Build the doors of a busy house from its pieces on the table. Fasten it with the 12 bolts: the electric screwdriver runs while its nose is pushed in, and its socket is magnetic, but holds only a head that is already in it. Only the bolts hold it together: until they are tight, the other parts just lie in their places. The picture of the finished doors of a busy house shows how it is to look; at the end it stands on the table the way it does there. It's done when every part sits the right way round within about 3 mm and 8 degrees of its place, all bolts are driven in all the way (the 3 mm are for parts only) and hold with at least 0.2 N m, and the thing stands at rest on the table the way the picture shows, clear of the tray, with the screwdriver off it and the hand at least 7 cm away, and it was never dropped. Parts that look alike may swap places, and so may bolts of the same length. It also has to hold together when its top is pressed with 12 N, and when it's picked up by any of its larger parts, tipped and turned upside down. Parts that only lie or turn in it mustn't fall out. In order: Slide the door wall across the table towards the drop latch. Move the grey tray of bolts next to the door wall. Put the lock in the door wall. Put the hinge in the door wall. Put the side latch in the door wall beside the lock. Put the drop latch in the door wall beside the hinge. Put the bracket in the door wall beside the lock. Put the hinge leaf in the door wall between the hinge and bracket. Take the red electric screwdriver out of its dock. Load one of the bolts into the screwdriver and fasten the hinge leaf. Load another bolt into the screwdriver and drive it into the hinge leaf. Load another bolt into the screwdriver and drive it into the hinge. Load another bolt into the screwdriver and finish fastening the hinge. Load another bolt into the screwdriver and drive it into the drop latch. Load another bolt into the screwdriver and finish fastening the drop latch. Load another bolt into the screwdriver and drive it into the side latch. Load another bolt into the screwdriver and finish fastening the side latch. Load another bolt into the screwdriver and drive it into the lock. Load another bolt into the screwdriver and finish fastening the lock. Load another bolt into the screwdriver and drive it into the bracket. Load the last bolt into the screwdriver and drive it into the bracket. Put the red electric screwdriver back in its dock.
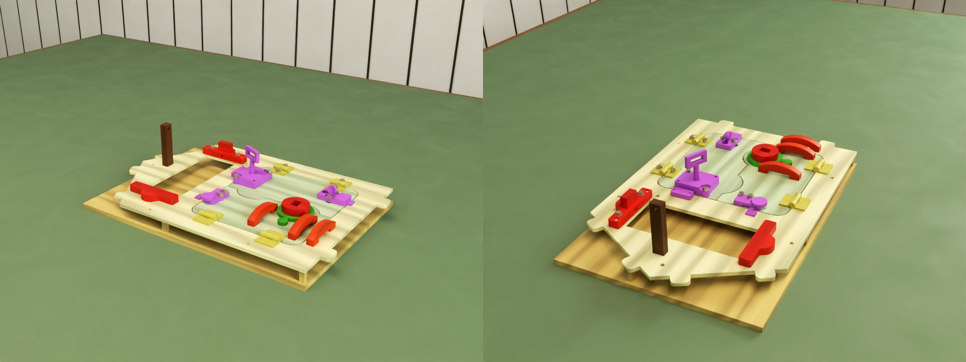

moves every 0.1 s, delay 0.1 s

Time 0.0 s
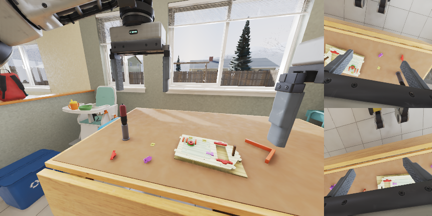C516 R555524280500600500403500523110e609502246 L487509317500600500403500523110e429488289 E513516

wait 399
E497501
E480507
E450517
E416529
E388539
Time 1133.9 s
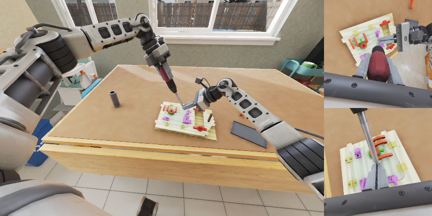C542 R528597357433570524534500594002e581563274 L507559364549586484560454435034e431520321 E520542

R499498500503501510500 L503501499
R499498500503501511500 L503500498
R498498500502500508500 L502501498
L502503499
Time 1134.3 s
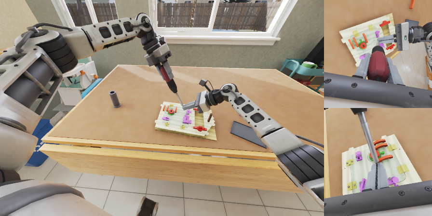C542 R528597357425561526534502594002e582566271 L508559364548586485561455435034e431520321 E520542

L503504499
R498497500501500501500 L505504498
R498497500
L503502498
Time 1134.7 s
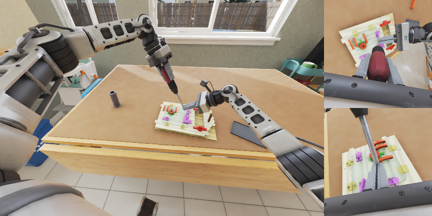C542 R528598357425560527535501594002e582567271 L509560364547587485561455435034e432520321 E520542

L500500499
L497498500
L497497501
hold
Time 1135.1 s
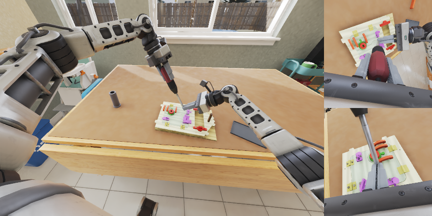C542 R528597357424560527534501594001e582567271 L508559364548586485561455435034e432520321 E520542

hold
R500499500
hold
hold
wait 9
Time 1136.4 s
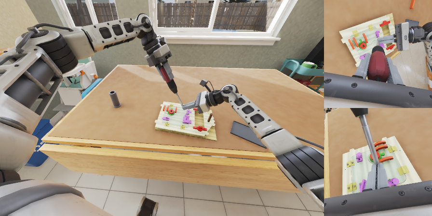C542 R528597357424559527534501594001e582567271 L508559364548586485561455435034e432520321 E520542

hold
hold
hold
hold
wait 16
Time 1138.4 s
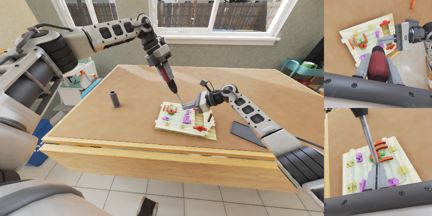C542 R528597357424559527534501594001e582567271 L508559364548586485561455435034e432520321 E520542

hold
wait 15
R500500500500500500514
R500500500500500500509
hold
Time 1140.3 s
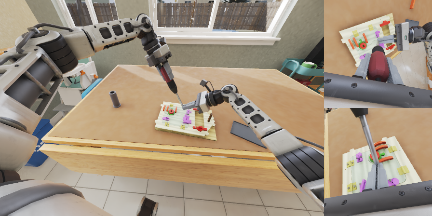C542 R528597357424559527534501594013e582567271 L508559364548586485561455435034e432520321 E520542

hold
R504498498 L497494500
R510492496 L494487502
R517483494 L498484498501500501500
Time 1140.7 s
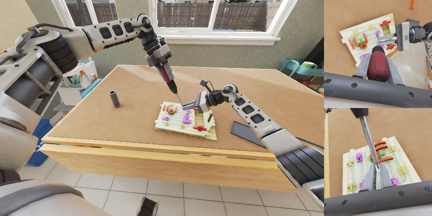C542 R528597357424559527534501594010e582567271 L507559364548587485561455434034e431520321 E520542

R521475493500500499500 L509487490502500504500
R523468493499500498500 L521492481502501507500
R524463493499499498500 L530495477503501509500
R528467492499499497500 L534498475504500510500
